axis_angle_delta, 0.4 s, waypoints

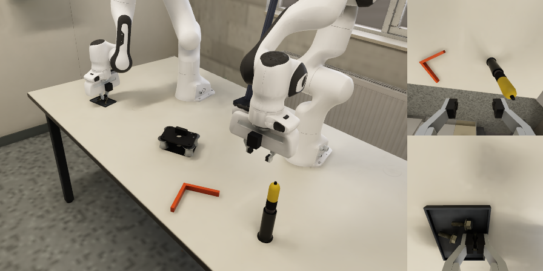R 434 -581 20, -1 1 -100, -97 -24 1, 5. L 487 461 259, 0 -1 -100, -15 99 0, 50. Camera 1164 945 818, -58 -62 -53, -74 67 4

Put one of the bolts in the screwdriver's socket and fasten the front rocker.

right position: 0.0 0.0 0.0; rotation: 0.97 -0.24 -0.08 0.1; gripper: 0.0
left position: 1.7 7.5 -0.8; rotation: 0.05 -0.02 1.00 12.4
